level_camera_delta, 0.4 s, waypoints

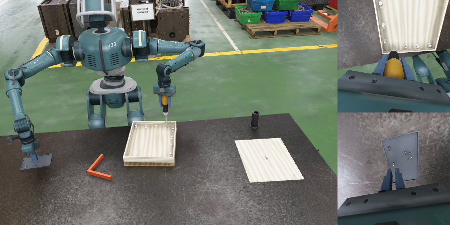R -714 989 1121, 0 100 1, -23 -1 97, 10. L -55 853 1375, -1 100 -2, -94 -1 35, 36. Base. Camera 1035, -2 55 84, 100 4 0

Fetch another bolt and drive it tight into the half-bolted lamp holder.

R500500500500500500501 L498499501500500500464 B500500500
